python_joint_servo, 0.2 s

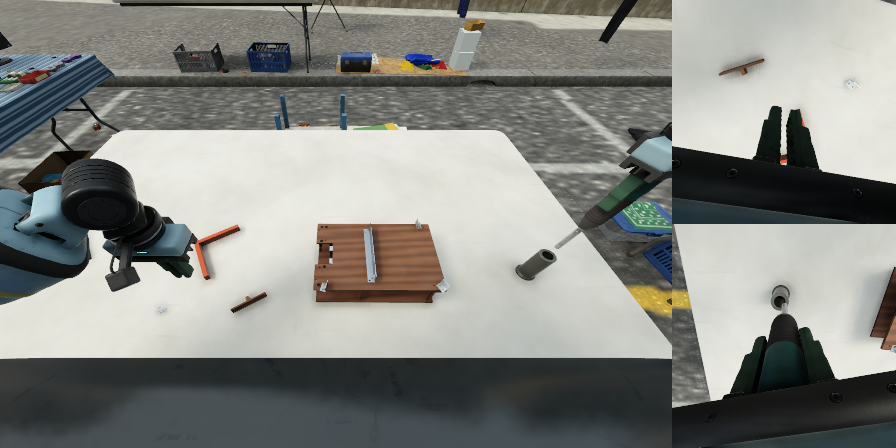R joints 117 74 -89 88 -88 100 -2, 461 -516 291, -3 -1 -100, -29 96 0, 32. L joints 65 62 -47 127 75 -103 56, 377 301 183, 0 0 -100, 0 100 0, 8. Torso joints 459. Base. Camera 156 -1 609, 62 0 -78, 0 -100 0
right.servo_j([2.044, 1.284, -1.545, 1.541, -1.537, 1.750, -0.028])
right.gripper.move(0.032)
left.servo_j([1.136, 1.075, -0.814, 2.224, 1.317, -1.805, 0.985])
left.gripper.move(0.008)
torso.move(0.459)
base.move(0.000, 0.000, 0.000)

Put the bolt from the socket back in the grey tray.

right.servo_j([2.028, 1.288, -1.547, 1.511, -1.546, 1.735, -0.038])
right.gripper.move(0.000)
left.servo_j([1.131, 1.079, -0.811, 2.223, 1.321, -1.798, 0.982])
left.gripper.move(0.009)
